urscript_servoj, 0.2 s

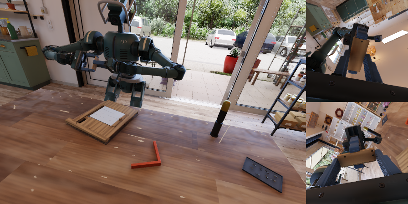R joints 64 55 -69 120 -26 29 -26, 383 -11 315, -1 100 -1, 64 0 -77, 76. L joints 65 55 -71 121 -24 28 62, 383 8 315, 1 -100 0, 76 0 64, 30. Torso joints 348. Base. Camera 1100 490 563, -85 -15 -51, -23 97 8
servoj([1.1238, 0.9619, -1.2085, 2.1005, -0.4452, 0.5119, -0.4505]) # right
rq_move(79) # right
servoj([1.1394, 0.9675, -1.2341, 2.1129, -0.4105, 0.4865, 1.0873]) # left
rq_move(184) # left
set_torso([0.348])
set_base([0.000, 0.000, 0.0000])

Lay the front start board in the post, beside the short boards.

rq_move(51) # right
servoj([1.1387, 0.9669, -1.2337, 2.1129, -0.4103, 0.4852, 1.0868]) # left
rq_move(198) # left
